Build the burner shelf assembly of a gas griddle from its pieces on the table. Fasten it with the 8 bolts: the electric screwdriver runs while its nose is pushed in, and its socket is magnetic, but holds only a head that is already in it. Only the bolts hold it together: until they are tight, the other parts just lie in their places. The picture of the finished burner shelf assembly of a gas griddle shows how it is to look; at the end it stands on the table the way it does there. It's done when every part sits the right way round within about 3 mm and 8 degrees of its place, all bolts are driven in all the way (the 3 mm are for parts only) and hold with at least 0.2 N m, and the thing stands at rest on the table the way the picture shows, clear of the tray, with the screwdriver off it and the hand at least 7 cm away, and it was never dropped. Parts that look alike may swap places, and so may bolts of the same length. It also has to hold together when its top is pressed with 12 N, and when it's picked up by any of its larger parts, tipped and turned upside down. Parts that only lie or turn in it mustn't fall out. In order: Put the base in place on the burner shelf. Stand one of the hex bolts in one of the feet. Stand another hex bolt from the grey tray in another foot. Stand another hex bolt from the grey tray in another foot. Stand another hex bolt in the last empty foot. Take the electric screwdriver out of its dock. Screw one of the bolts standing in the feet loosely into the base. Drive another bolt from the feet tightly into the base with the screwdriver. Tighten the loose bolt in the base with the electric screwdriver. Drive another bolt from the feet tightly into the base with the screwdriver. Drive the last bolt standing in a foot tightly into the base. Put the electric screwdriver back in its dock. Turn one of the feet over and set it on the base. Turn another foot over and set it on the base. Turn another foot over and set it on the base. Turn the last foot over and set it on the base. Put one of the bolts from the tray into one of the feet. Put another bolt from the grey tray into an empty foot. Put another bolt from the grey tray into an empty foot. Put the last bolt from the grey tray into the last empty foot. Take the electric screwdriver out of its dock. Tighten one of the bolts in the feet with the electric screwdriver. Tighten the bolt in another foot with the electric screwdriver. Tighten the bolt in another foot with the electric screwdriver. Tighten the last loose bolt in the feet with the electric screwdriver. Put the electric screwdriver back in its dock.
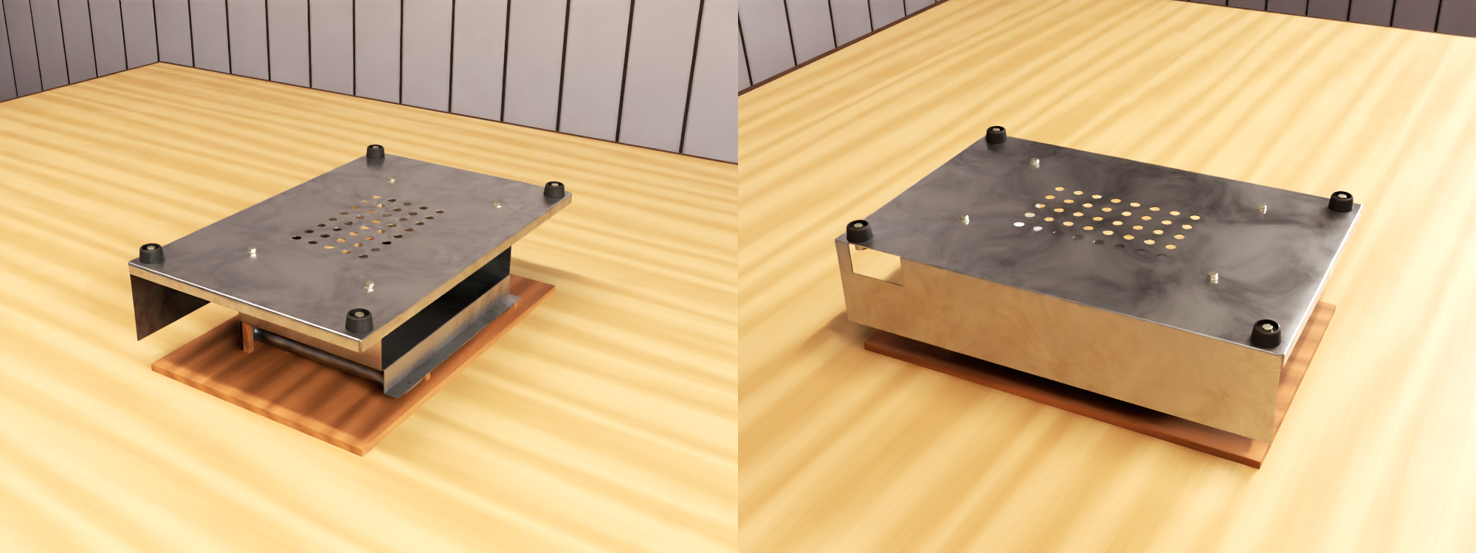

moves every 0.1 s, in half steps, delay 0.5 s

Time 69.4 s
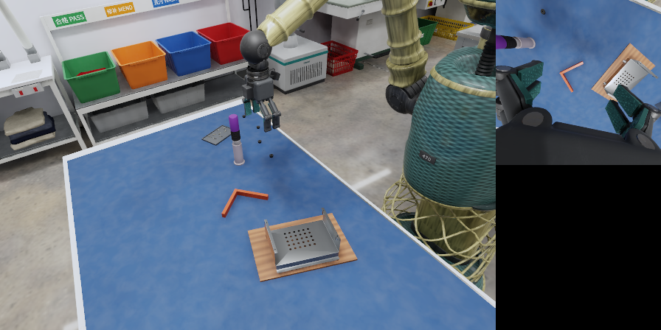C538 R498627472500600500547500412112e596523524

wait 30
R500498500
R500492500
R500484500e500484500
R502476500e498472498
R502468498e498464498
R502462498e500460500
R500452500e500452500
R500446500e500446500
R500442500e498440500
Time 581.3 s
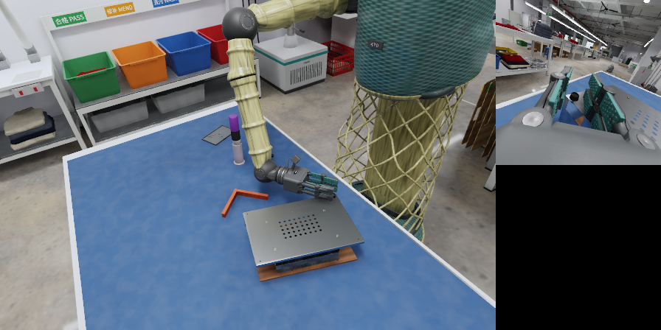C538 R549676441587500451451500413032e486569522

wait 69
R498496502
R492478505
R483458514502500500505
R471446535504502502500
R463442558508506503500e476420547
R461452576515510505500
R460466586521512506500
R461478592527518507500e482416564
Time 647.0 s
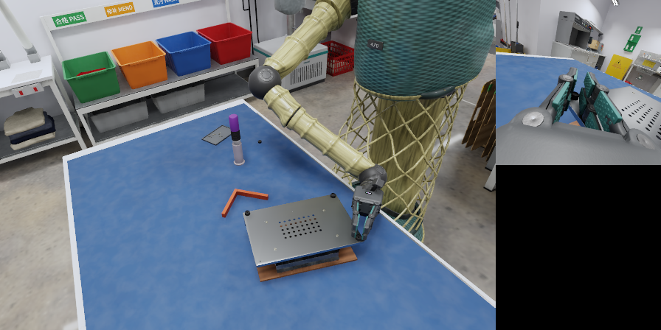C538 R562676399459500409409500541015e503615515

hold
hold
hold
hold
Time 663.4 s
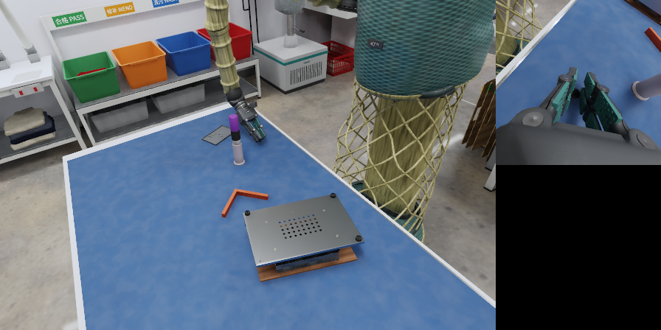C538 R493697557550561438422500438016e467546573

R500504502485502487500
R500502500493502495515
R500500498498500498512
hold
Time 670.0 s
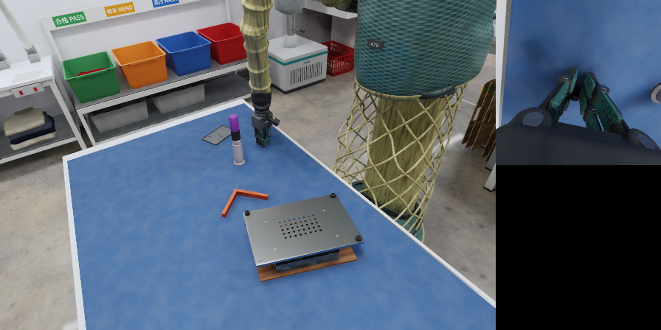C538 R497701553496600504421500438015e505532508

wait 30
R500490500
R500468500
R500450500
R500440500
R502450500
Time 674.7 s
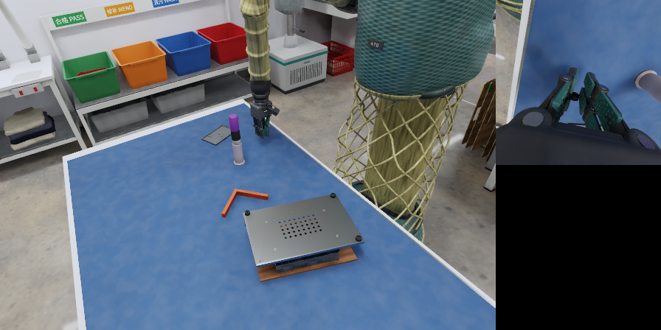C538 R497689553496600504422500438015e507518513

R508498475 B500500555
R498498504498500500500 B500500543
R489500529498506500500 B500500527
R479500550500512500500e471508511
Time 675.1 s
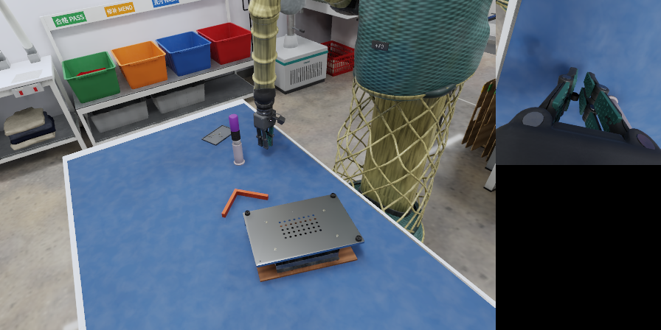C538 R501689527496600504435500424015e515516498

R476500559500512500500
R481500550500510500500
R489500529500506500500
R497500512
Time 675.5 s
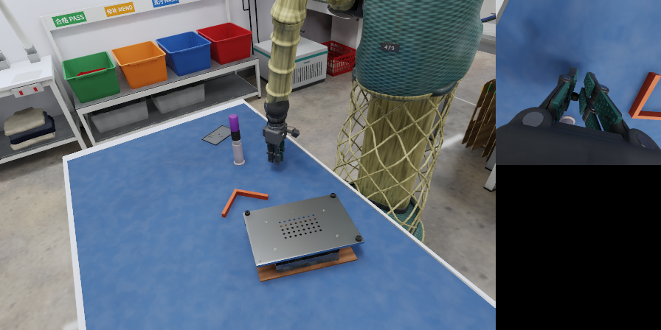C538 R509689504495600503449500414015e531515478

hold
hold
hold
R500498500
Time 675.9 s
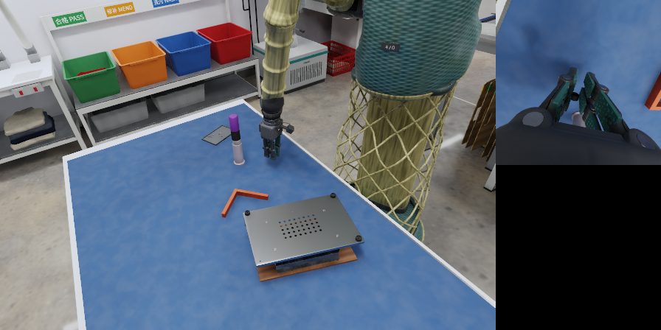C538 R505689513496600503442500418015e527517478

hold
R500500500
hold
hold
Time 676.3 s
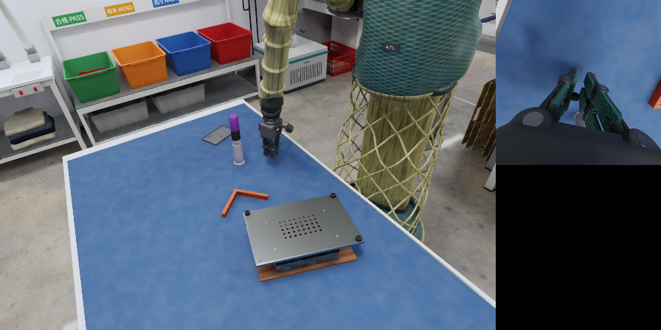C538 R505689514495600503442500418015e526518478

hold
hold
hold
hold
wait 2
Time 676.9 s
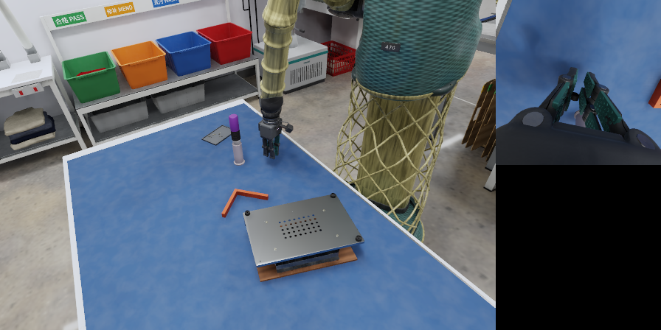C538 R505689514495600503442500418015e526518478

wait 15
R501498492
R499492472498500500500
R497484450496500498500
R495476428490500497500
R491470412479500494500
R491466404467500489500e435452573
R490462398456500486500e420462584
R490462398450500483500
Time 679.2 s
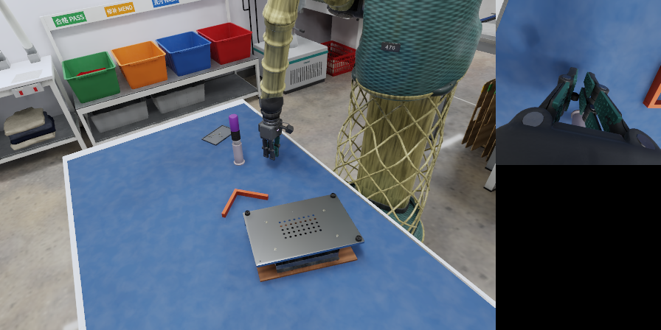C538 R505688510495600502442499418015e526516479

R490464398448500481500e399494600
R490464398450500479500
R488464399453500476500
R488468399457500474500
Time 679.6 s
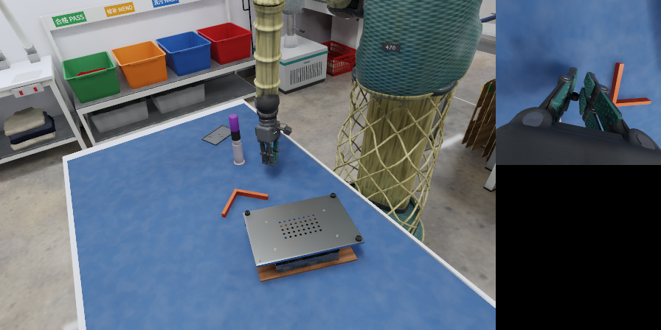C538 R503681491501599484442487420015e518506490

R486472399459498472500
R484476399463496469500e426572562
R482478399467494467500
R482484397470492465500e471576489
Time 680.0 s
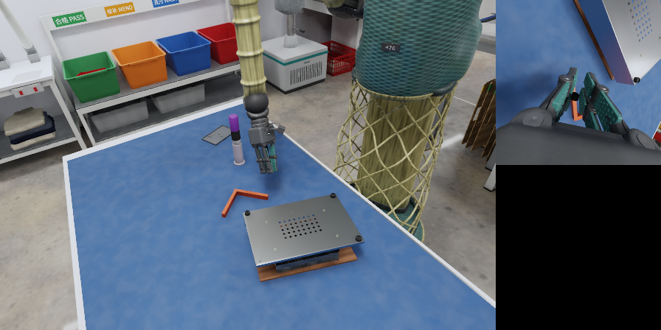C538 R501673468514586450438468428015e498504510

R482488395472490461500
R484492395476488456500e495594450
R482496397481486452500
R482498397485484449500
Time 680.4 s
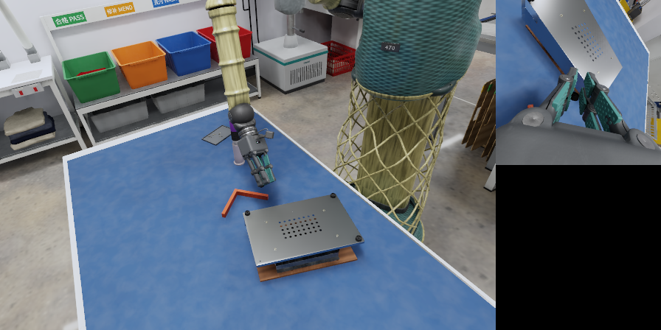C538 R497667446531564430432463436015e479516528

R482498397487482451500e516630436
R484502397490482455500
R486506399492484461500
R491512404495488470500
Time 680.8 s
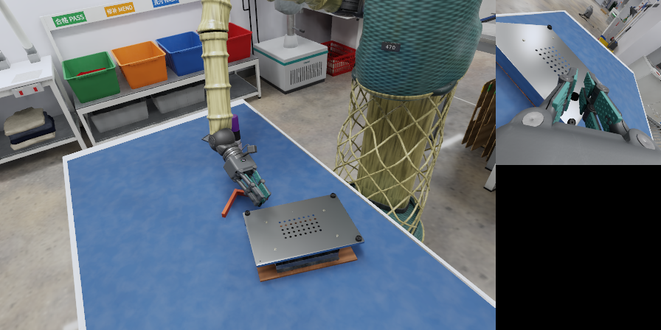C538 R493664420556534424428476435015e476538518

R498522418498492480500
R506536443
R509544467500502496500
R509540485e525552488
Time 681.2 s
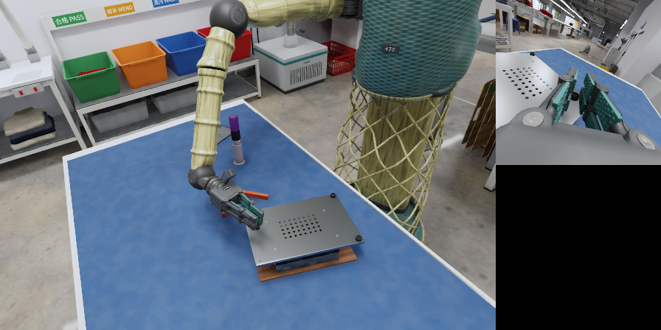C538 R488664398573508433433495426015e481567504

R508528495
R506514497
hold
hold
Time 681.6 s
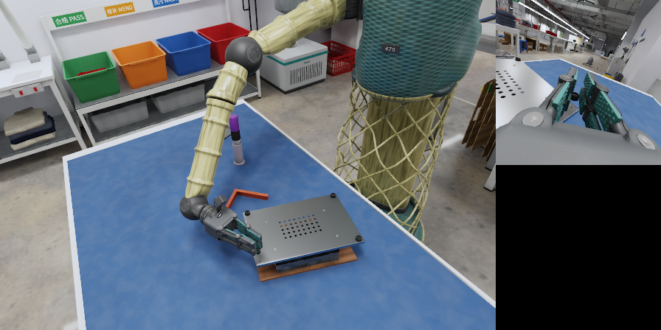C538 R488671385577501436436500423015e490588497

hold
hold
hold
hold
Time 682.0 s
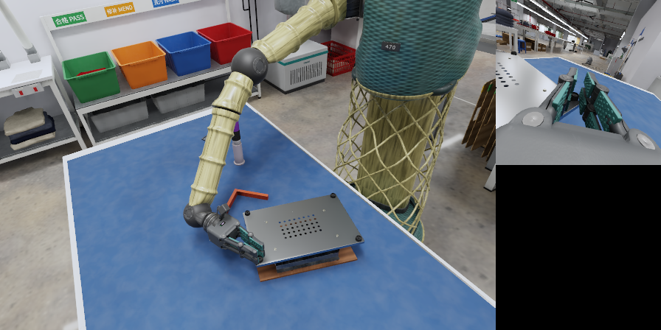C538 R489675384576500435435500424015e492592496

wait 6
R500502502
hold
R500504500
R502504500
R502504500
R500502500
hold
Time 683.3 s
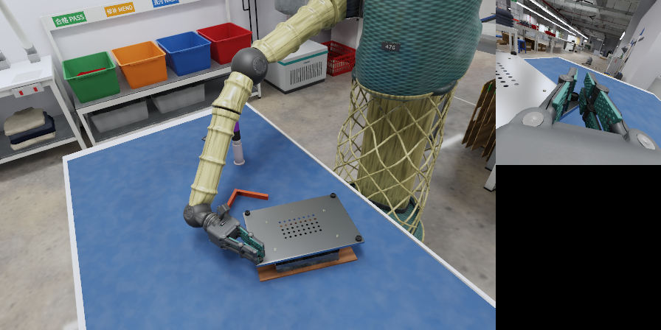C538 R489675384576500435435500424015e492593496

R502500500500500500517
R502500500
hold
hold
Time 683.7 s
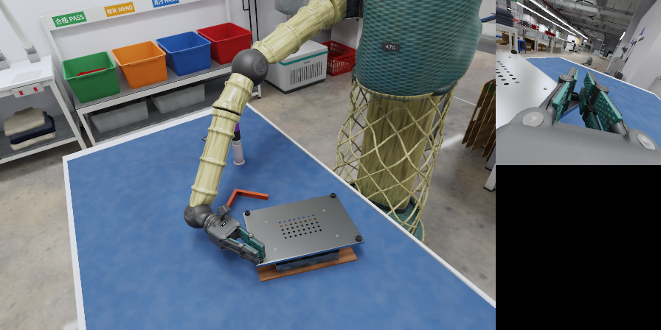C538 R489676384576500435435500424015e492593495

hold
hold
hold
hold
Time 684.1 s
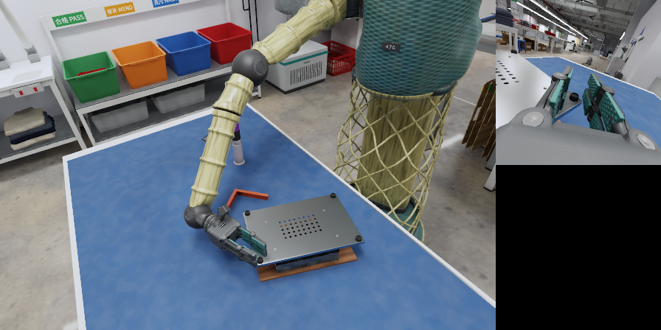C538 R489676384576500435435500424032e492594495

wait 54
R500496502
R496484504
R491470509
R485458514
R483452516
R483452514
R487460511
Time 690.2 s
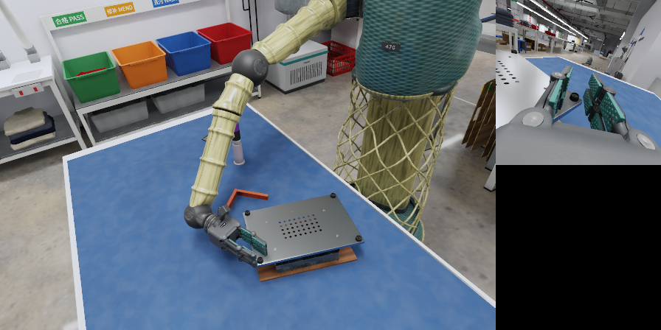C538 R489676384576500435435500424032e492592496

R493478507
hold
hold
hold
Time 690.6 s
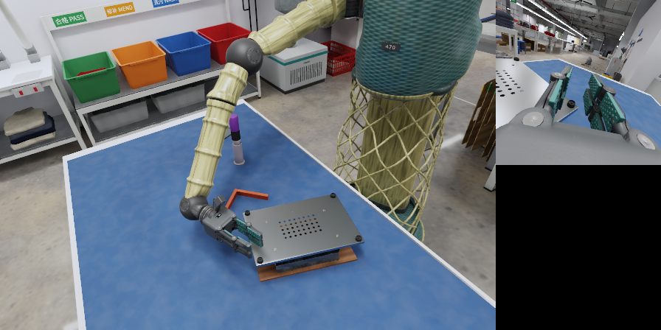C538 R486668387576500435435500424032e488584498

hold
hold
B500500498
R491500509500502500500 B500500489
